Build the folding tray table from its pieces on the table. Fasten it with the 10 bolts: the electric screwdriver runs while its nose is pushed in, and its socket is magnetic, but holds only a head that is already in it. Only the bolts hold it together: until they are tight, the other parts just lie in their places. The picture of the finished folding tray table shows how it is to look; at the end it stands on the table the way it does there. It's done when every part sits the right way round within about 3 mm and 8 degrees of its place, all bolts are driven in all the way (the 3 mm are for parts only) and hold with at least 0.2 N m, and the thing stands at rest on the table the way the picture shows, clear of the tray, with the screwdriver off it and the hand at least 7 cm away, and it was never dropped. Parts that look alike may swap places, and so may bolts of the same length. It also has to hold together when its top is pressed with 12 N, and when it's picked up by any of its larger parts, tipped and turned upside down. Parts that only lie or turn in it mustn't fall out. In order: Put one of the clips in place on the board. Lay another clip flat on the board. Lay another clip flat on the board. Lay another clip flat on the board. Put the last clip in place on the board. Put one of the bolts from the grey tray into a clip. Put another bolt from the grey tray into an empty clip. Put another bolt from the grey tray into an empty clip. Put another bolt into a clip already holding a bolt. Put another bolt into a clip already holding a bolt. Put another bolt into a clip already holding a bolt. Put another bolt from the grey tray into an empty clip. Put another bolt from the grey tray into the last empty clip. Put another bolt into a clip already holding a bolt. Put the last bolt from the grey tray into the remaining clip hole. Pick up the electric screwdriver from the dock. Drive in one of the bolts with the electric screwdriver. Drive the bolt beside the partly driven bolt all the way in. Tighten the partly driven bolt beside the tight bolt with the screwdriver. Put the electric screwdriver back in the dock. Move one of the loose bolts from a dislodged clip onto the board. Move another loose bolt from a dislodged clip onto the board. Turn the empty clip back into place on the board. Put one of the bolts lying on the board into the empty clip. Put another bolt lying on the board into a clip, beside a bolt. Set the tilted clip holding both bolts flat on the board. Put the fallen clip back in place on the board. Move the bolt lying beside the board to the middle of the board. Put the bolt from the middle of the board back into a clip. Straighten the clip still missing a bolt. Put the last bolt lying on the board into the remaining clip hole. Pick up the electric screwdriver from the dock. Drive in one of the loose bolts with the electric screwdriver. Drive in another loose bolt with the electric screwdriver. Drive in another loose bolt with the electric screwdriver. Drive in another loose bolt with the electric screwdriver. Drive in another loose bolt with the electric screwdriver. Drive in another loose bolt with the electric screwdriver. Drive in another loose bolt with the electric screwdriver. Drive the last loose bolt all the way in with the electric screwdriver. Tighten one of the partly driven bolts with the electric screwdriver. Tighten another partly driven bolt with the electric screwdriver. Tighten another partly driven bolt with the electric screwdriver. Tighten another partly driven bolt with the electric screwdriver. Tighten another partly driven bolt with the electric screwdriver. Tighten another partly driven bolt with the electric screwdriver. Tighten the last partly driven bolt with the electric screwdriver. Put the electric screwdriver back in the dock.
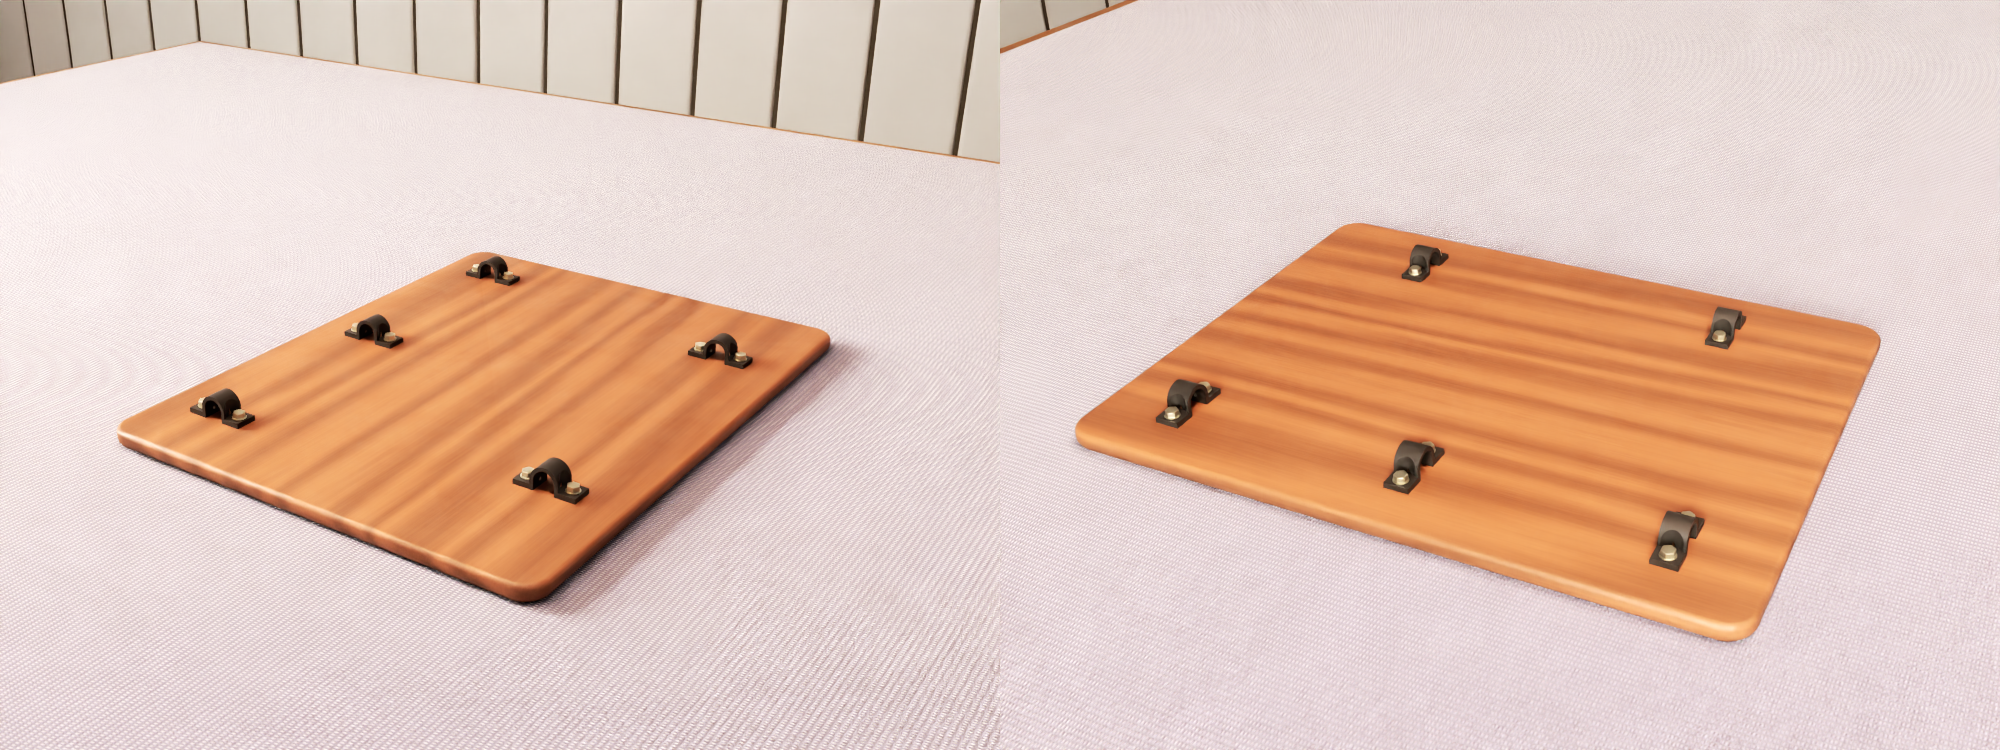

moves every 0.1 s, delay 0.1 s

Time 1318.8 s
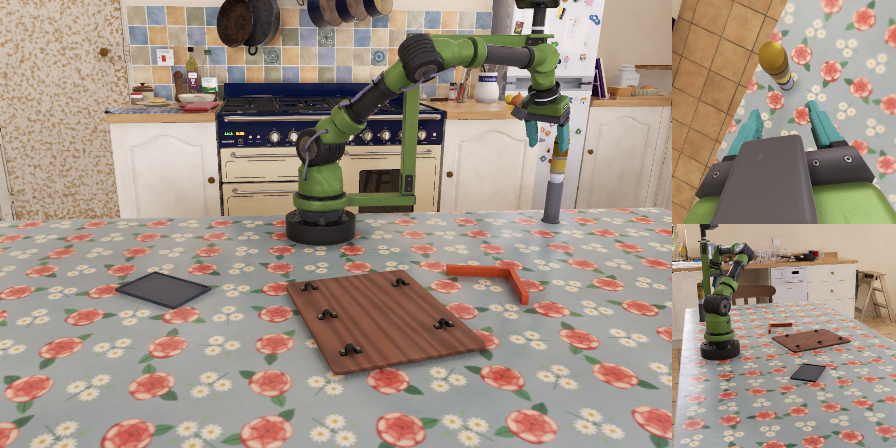C518 R629558580530590533568504427066e540506530

done
